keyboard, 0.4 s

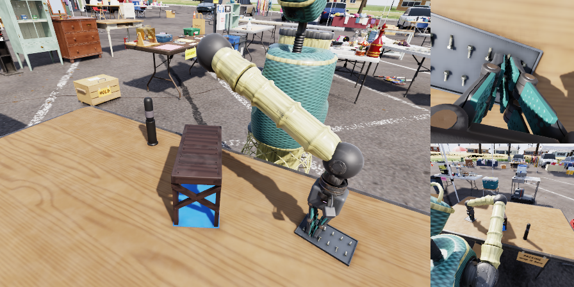R 313 543 443, -2 100 -3, -78 0 63, 6. Base. Camera 564, 3 53 85, 100 -5 0

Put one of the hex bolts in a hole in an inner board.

> a15 r26 w9 k1 q1 x1
